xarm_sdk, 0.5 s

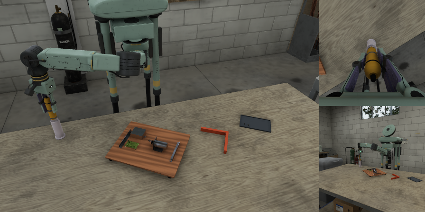R 444 -442 172, -1 -2 -100, -59 -81 2, 29. Base. Camera 1392 -207 779, -78 22 -58, 28 96 -1
arm.set_servo_cartesian([444.0, -441.9, 171.7, 178.7, 0.1, -36.3])
arm.set_gripper_position(204)
base.move(0.0, 0.0, 0.0)

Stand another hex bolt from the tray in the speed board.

arm.set_servo_cartesian([443.8, -442.0, 171.4, 178.6, 0.2, -36.3])
arm.set_gripper_position(397)
